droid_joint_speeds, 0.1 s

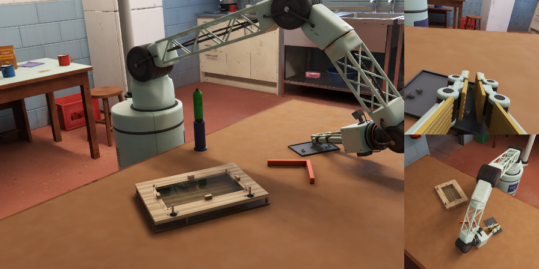R joints 54 68 74 23 106 15, 519 -458 26, -20 92 -34, 98 21 0, 11. Torso joints 5. Base. Camera -255 -1656 574, 26 90 -35, 95 -30 -5

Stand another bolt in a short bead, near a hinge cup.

[0.00, 0.00, 0.01, 0.01, 0.01, -0.01, 1.00, 0.000, 0.000, 0.000, 0.00]
